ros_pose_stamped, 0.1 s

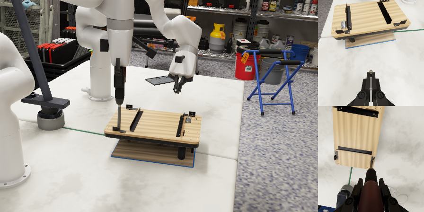R 327 -116 277, 0 1 -100, 26 -97 -1, 34. L 439 251 134, -6 -64 -76, -100 10 0, 2. Camera 670 -1010 610, -22 89 -40, 96 26 5
right_pose: {position: {x: 0.3268, y: -0.1164, z: 0.2773}, orientation: {x: -0.991, y: -0.131, z: 0.001, w: 0.007}}
right_gripper: {position: 0.0341}
left_pose: {position: {x: 0.4388, y: 0.2506, z: 0.1335}, orientation: {x: 0.631, y: -0.696, z: 0.231, w: 0.255}}
left_gripper: {position: 0.0019}

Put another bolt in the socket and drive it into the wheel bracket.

right_pose: {position: {x: 0.3252, y: -0.1174, z: 0.2712}, orientation: {x: -0.991, y: -0.130, z: 0.003, w: 0.006}}
right_gripper: {position: 0.0000}
left_pose: {position: {x: 0.4381, y: 0.1982, z: 0.1406}, orientation: {x: 0.588, y: -0.675, z: 0.290, w: 0.338}}
left_gripper: {position: 0.0000}
